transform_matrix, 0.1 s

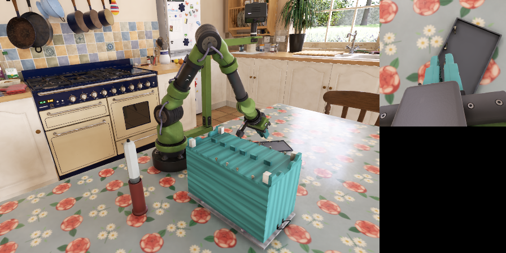R 160 393 56, -1 64 -76, 100 2 0, 10. Camera 718 -415 500, -75 53 -39, 59 80 -5
matrix: -0.016 1.000 -0.010 0.160 0.764 0.018 0.645 0.393 0.645 0.003 -0.764 0.056; gripper: 0.010

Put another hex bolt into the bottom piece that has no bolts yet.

matrix: -0.016 1.000 -0.009 0.159 0.764 0.018 0.645 0.393 0.645 0.003 -0.764 0.054
